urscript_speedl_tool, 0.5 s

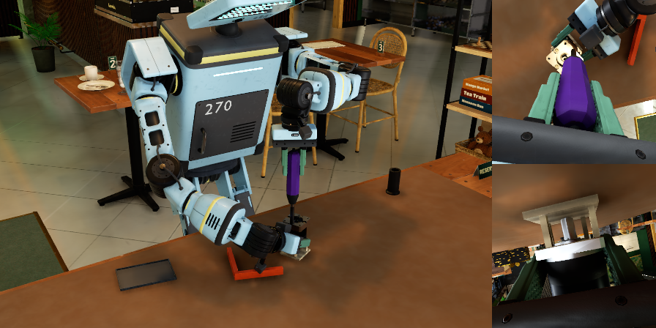R 135 825 1341, 51 43 74, -82 0 57, 60. L 120 602 1320, 1 100 -3, -100 0 -2, 33. Camera 870, 0 40 91, 100 1 0

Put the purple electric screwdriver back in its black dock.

speedl(in_tool([0.000, 0.000, 0.000, 0.00, 0.00, 0.00]), a=5) # right
rq_move(130) # right
speedl(in_tool([-0.033, -0.034, -0.059, -0.01, 0.00, 0.07]), a=5) # left
rq_move(194) # left
